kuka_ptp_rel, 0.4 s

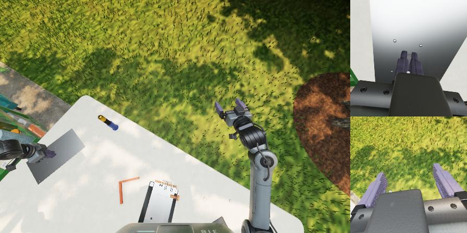R joints -15 7 9 129 -28 -45 23, 505 -249 1183, 89 15 -43, 17 -99 0, 94. L joints 1 67 -10 52 -69 -13 7, 289 707 963, 0 -1 -100, -71 -70 1, 8. Torso joints 647. Base. Head 0 69. Camera 216 0 1754, 36 0 -93, 0 -100 0

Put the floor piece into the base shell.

R: PTP_REL {A1 -0.17, A2 -0.09, A3 -0.08, A4 -0.34, A5 0.40, A6 0.41, A7 -0.50}
L: PTP_REL {A1 -13.90, A2 3.30, A3 11.62, A4 15.31, A5 -2.59, A6 -0.22, A7 25.21}
L: GRIP(0.0)
SET_torso({t1 2.8})
